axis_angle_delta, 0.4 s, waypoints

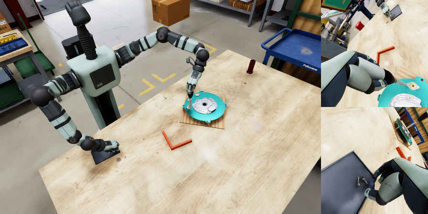R 452 -191 20, -1 0 -100, 13 99 0, 3, tips 14 28 90, 15 51 92, 5 36 62, -8 34 56. L 548 329 213, -2 -3 -100, -32 95 -3, 27, tips 12 -19 105, 19 -59 105, 5 -59 106, -9 -37 47. Base. Camera 1124 -329 983, -56 41 -72, 65 75 -7

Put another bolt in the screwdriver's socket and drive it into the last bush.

right position: -0.3 0.2 -0.9; rotation: 0.02 -0.04 1.00 11.9; thumb: 0.0 0.0 0.0; index: 0.0 0.0 0.0; middle: 0.0 0.0 0.0; ring: 0.0 0.0 0.0
left position: 0.0 0.0 0.1; gripper: 1.2; thumb: 0.2 -2.9 -1.1; index: -0.2 1.4 -0.4; middle: 0.0 1.6 -0.6; ring: 0.0 0.0 0.0
base: 0.0 0.0 0.0
